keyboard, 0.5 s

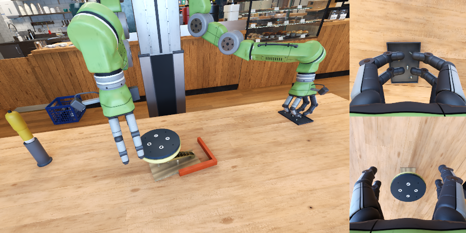R -146 272 340, 0 100 0, -40 0 92, 126, tips 18 -74 146, 18 74 147, -18 74 147, -18 -74 147. L 511 415 611, 2 98 -18, -98 -2 -22, 12, tips 18 14 131, 18 -14 131, -18 -14 130, -18 14 130. Base. Camera 437, -4 53 85, 100 7 0

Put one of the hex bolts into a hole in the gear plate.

L> f19 s1 e1
